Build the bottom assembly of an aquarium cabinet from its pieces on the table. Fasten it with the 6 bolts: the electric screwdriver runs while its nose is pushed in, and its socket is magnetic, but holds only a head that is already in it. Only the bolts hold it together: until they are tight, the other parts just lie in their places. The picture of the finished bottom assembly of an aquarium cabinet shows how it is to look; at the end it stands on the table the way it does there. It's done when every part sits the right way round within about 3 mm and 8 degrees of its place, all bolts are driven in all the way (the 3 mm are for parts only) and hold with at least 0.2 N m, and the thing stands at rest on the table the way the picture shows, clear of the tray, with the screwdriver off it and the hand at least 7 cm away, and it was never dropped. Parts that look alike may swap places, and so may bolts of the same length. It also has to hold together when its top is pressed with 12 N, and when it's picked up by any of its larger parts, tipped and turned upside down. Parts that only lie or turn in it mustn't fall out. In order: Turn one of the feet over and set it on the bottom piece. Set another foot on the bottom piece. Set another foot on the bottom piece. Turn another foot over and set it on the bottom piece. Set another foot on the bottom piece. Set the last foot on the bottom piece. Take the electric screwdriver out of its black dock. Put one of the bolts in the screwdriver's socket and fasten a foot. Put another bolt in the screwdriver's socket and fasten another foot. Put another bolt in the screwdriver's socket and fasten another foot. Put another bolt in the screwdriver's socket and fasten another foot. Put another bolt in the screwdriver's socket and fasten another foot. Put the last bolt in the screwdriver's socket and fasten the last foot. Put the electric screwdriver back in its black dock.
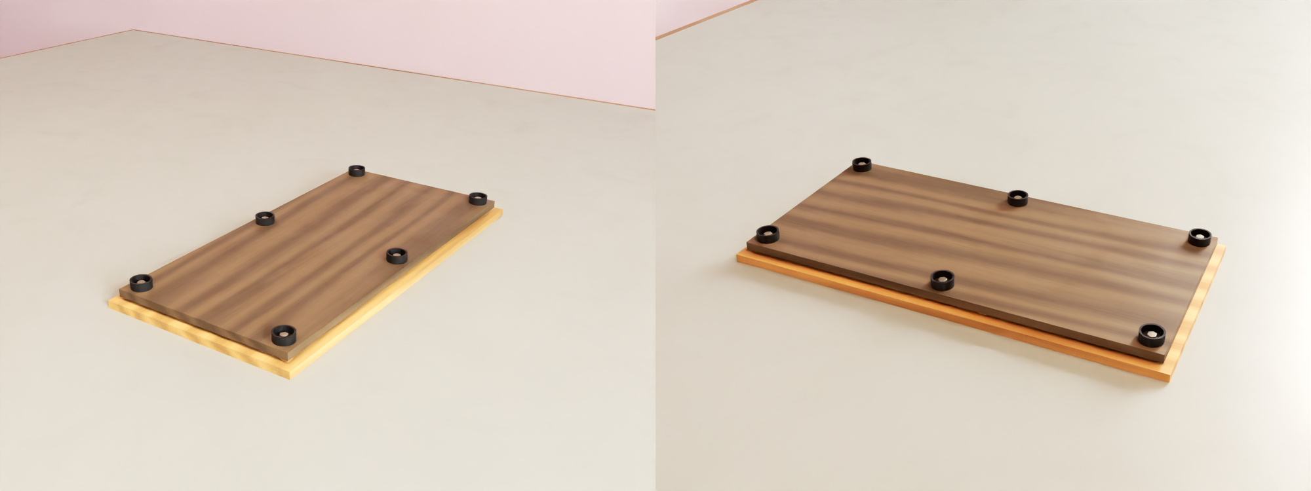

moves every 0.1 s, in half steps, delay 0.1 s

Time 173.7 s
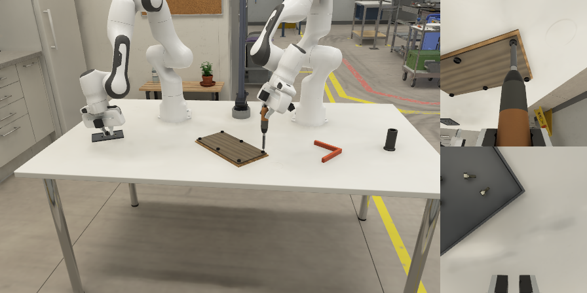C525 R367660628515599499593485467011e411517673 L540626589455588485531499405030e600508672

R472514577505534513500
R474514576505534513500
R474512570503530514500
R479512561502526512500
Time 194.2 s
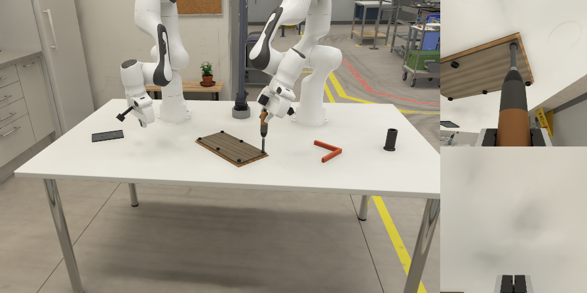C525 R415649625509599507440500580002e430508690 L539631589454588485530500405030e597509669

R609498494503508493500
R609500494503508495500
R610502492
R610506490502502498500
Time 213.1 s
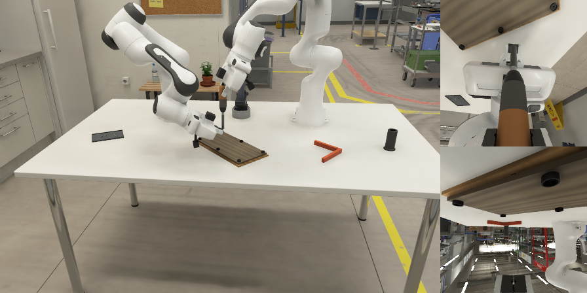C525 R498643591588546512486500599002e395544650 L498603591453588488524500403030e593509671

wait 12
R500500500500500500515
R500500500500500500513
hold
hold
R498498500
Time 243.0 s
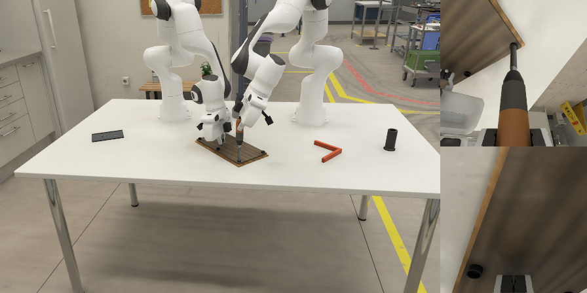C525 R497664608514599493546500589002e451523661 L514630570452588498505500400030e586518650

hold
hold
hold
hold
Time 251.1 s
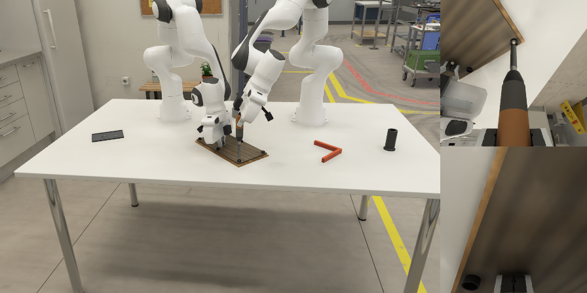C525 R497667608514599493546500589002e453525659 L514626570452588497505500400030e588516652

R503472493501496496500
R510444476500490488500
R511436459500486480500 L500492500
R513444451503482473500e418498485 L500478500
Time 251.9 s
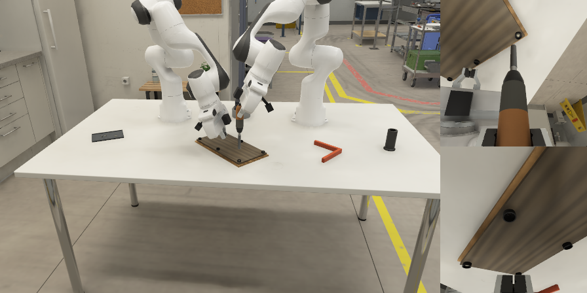C525 R501651595540592498527490596002e431524656 L514616574452588498504499400030e591513657

R498478466498482468500 L502422567
R493482471496482466500 L499422569500504500500
R490484478496482466500 L489430563500504500500
R485486485496484466500 L467446551502504500500
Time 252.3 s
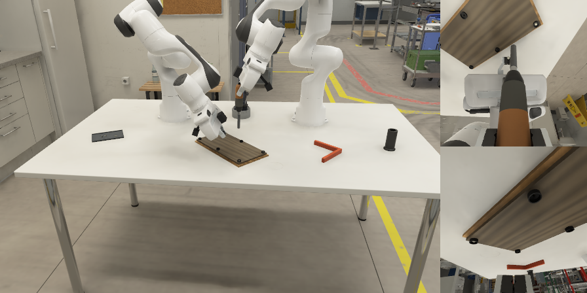C525 R500647589559581503511488599002e412533651 L514599588452588498502499400030e599507674

R482488491494484467500 L445472535502504500500
R479490496493486465500 L435498512
R476492502493486465500 L443514498
R475494509494486467500 L458514496
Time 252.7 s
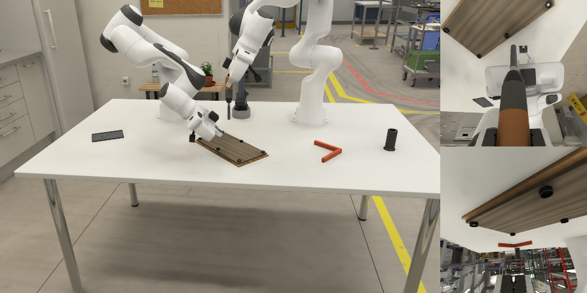C525 R496644587576565507497492600002e392546650 L503595593452588500500500400030e599507677

R484494513492488469500 L475506497
R503494516493490475500
R519496515496492480500
R524500510498496490500
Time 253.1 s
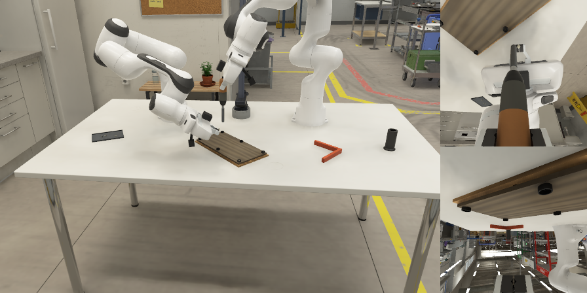C525 R495643590587549511487499599002e377561653 L498597593452588499500500400030e596508673

R517502505
R511500502
hold
L500498500
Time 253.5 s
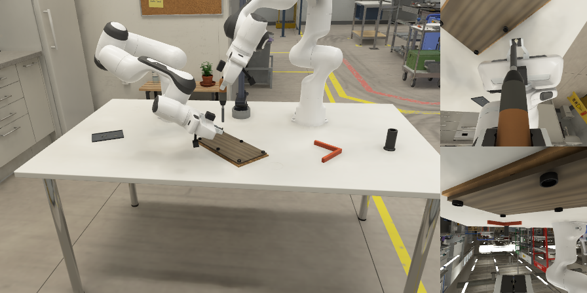C525 R498643591588546512487500599002e377565652 L498597593452588500500500400030e596508673

hold
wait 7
L500500500500498500500
L500506498500496500500
L499510496500492500500
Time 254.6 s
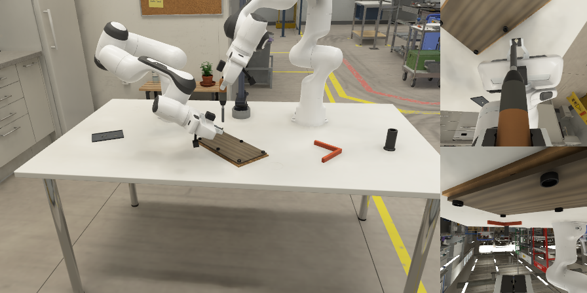C525 R498643591588547512487500599002e377565652 L498597593452588499501500400030e596508673

L499516494500490500500
L499516494500490500500
L501516494500492500500
L501510496
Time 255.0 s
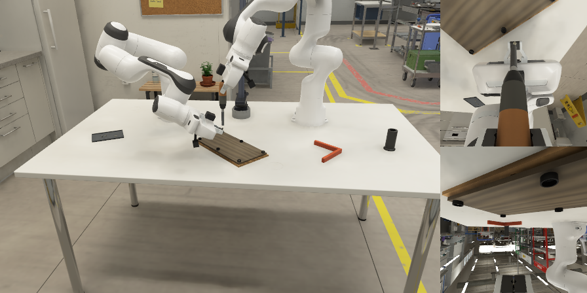C525 R498643591588547512487500599002e377565652 L498601592452588496508500400030e595508671

L500506498500498500500
L500504500
L500504500
L502504500
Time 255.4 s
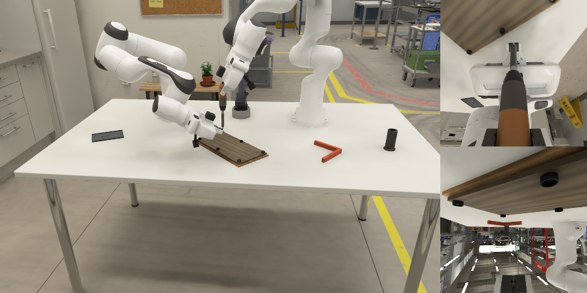C525 R498643591588547512487500599002e377565652 L498602591452588495509500400030e594509670

L502502498
L502500498
L502500500
L502500502
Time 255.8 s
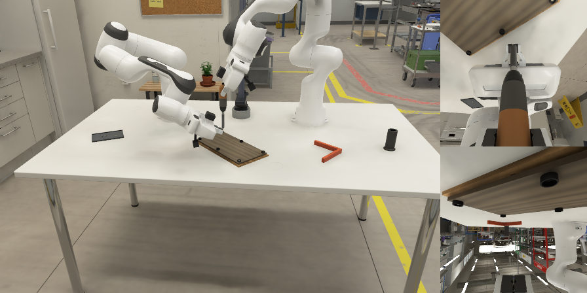C525 R498643591588547512487500599002e377565652 L498603591452588495509500400030e594509670

L501500504
L499500504
L496500503
L496500501
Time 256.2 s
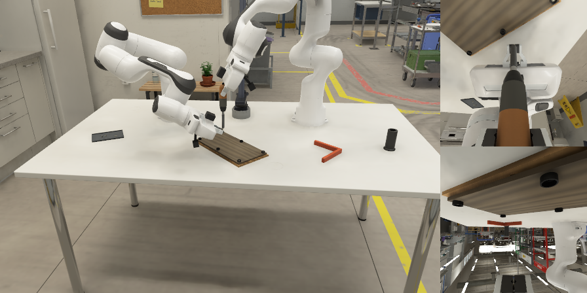C525 R498643591588547512487500599002e377565652 L498603592452588495509500400030e594509670

L496500499
R500498500 L498500498
L499500496
L501500496
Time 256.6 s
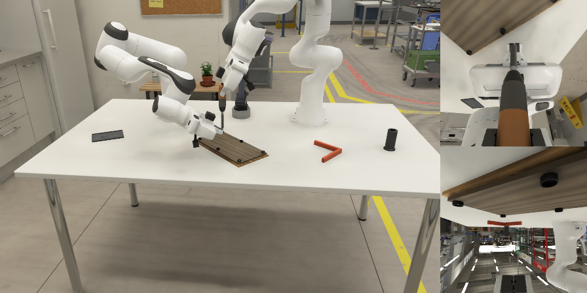C525 R498643591588547512487500599002e377565652 L497603591452588495509500400030e593509670

L504502497
L504504501
hold
hold
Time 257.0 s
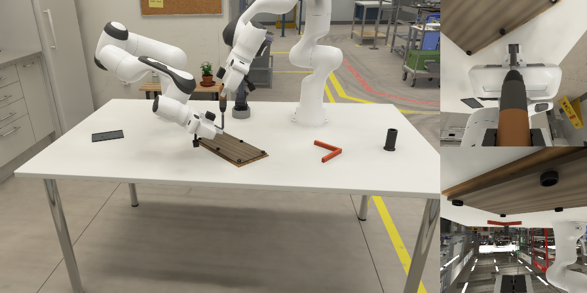C525 R498643591588547512487500599002e377565652 L498603591452587495510500400030e593509670

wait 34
R500500500500500500514
hold
hold
L500498500
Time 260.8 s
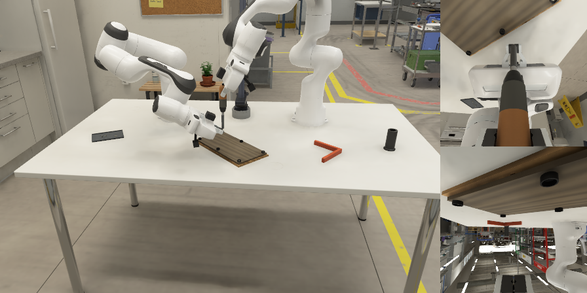C525 R498643591588547512487500599006e377565652 L498604591452587495509500400030e593509670

R496498499 L500496502
R483492497 L506492509500502500500
R464484494502502502500 L514494522500506500500
R437478489509506504500 L532514543500514500500
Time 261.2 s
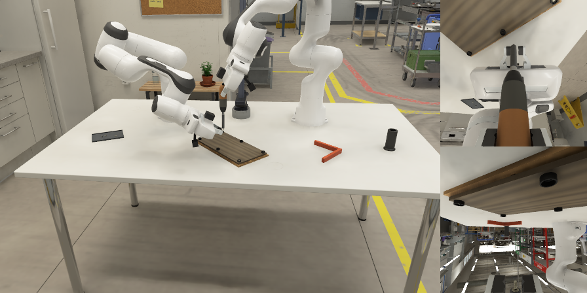C525 R497642591588547512487500599016e377564653 L499603592452588496509500400030e594509670

R416478485516512509503 L546536563500520500500
R415488481521516512500 L555550575500524498500
R425498481525518516500 L557550577500526498500
R431504480528520517495 L554548573502524500500
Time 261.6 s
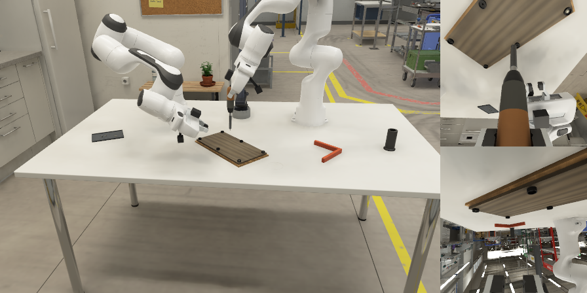C525 R481638588586551510495489599019e373556661 L507609604452588501496499400030e598507677

R431504478528520517500 L547548567502522500500
R431506480528520517500 L533550547502516498500
R432506484526520518500 L517550527502508498500
R432506486526522518500 L506540511502504500500
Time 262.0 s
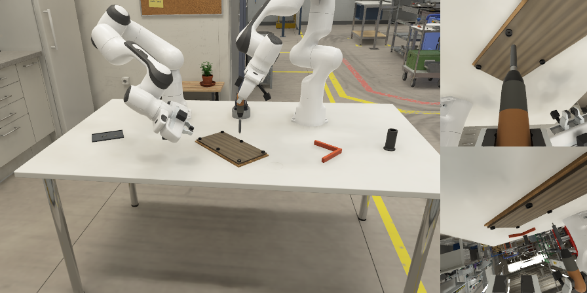C525 R467639584580559509512470594014e376546665 L517620617453588508480499402030e601506682

R433506488525522516500 L503528504
R432506494525524516500 L502512500
R432506496524524518500
R433504498524524518500
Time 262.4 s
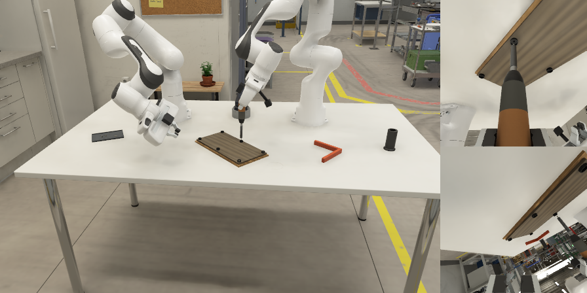C525 R452641582574567508532455583014e380538668 L518627619453588510478500402030e598507678

R433504500523524516500
R432506505521526516500
R432506509521526516500
R433506512521526516500
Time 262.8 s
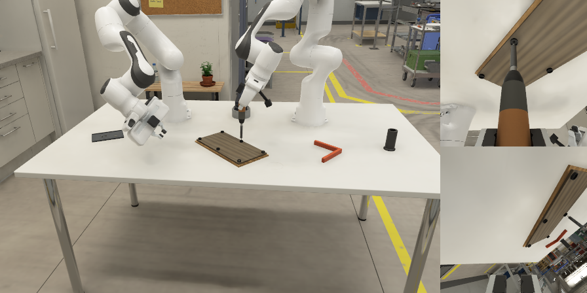C525 R438642582567574506553447566014e385532671 L518626619453588510478500402030e598507678

R434506514521526516500
R436504518519526517500
R437504520519528517500
R435504522517530515500
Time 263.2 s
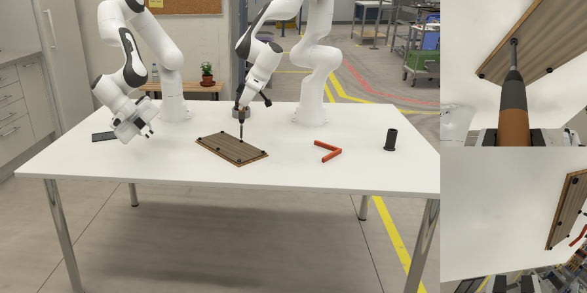C525 R424643585559580506570445545014e390526674 L518626619453588510478500402030e598507678

R436506526517530515500
R438506530517530515500
R443506533517528515500
R443504535515530515500
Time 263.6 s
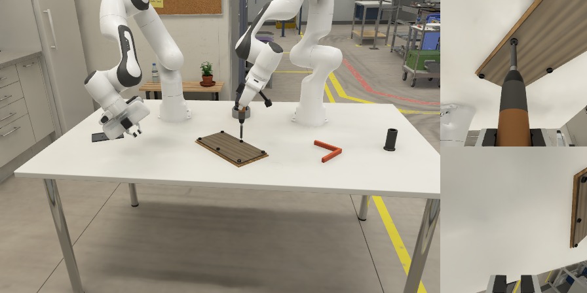C525 R410644590551586504584449521014e394522677 L518626619453588510478500402030e598507678

R444504537515530515500
R446504539515532515500
R449506542513532516500
R453506543513532516500
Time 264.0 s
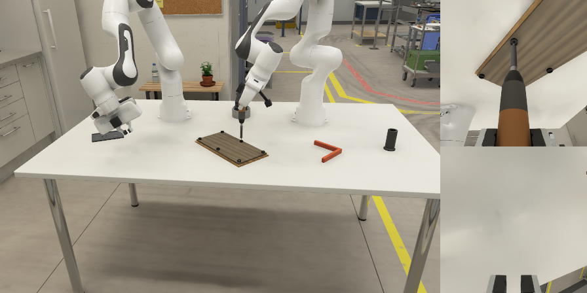C525 R398645598543590503590458495014e399518680 L518626619453588510478500402030e598507678

R454506547513532516500
R458506548511532514500
R460506548509532515500
R463506552509534515500
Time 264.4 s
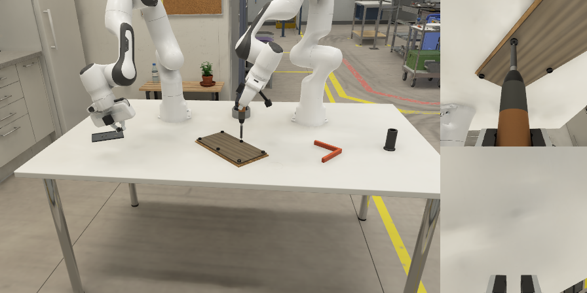C525 R388647608533594502590469469014e404515683 L518626619453588510478500402030e598507678

R465504553509534515500
R468504555507534515500
R472506556507534515500
R474506558506534513500
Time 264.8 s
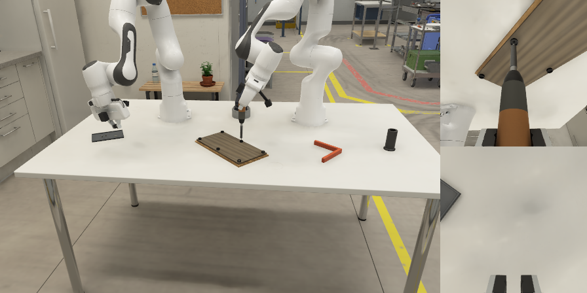C525 R380648619523597500581481445014e409512687 L518626619453588510478500402030e598507678

R476504559505534513500
R478504559505534513500
R481504561505534513500
R481504561505534513500
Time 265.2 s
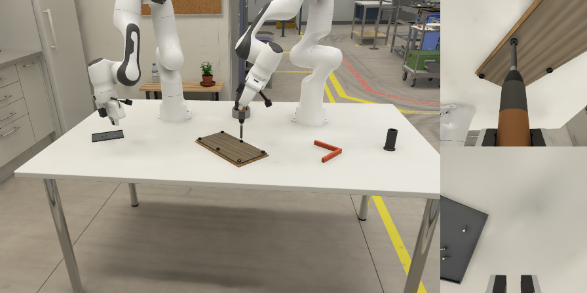C525 R375649632513599499566490425014e415510690 L518626619453588510478500402030e598507678

R481508561505534513500
R483524560507532507500
R488542553509528496500
R494556532512518486500
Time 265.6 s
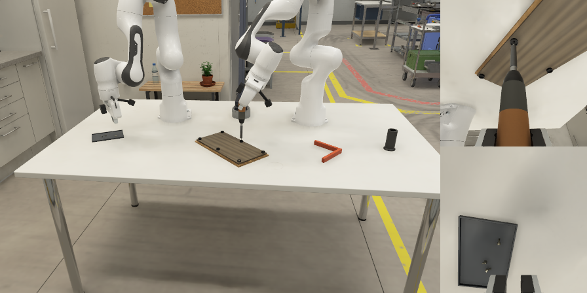C525 R371651645505600500545498411014e416509693 L518626619453588510478500402030e598507678

R498556511510506480500
R502544502509500482500e433528488
R500528500506500489500
R500512500
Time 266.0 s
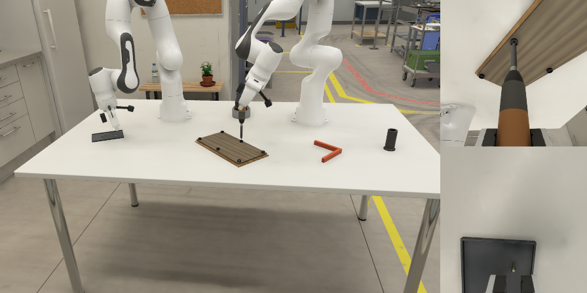C525 R371662649517598507538500407014e401514690 L518626619453588510478500402030e598507678

hold
hold
hold
hold
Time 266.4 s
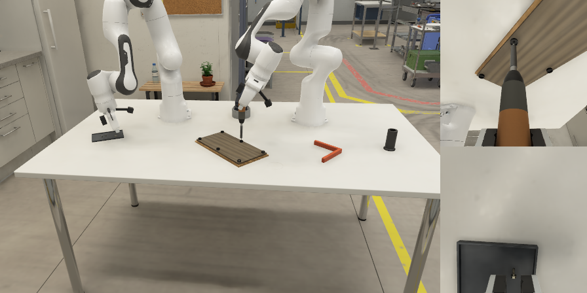C525 R371664649519598508538500407014e398515690 L518626619453588510478500402030e598507678

hold
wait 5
R500500500500500500495
R500508500 L500500500
R500518500500502500500 L502504500
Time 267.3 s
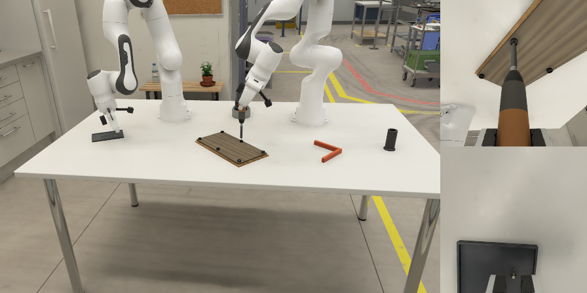C525 R371664649519598508538500407014e398515690 L518626619453588510478500402030e598507678

R502524502 L502506498
R502520500 L502506498
R500516500
R500510500 L500502500
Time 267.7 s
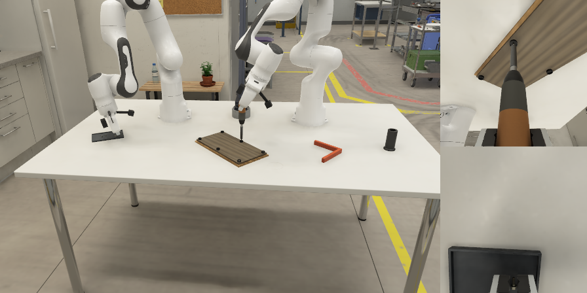C525 R371668649520598508537500407007e394518688 L518628618453588510478500402030e598507677

R500506500 L500502500
hold
R500502500 L500500500
R498502500 L500500502
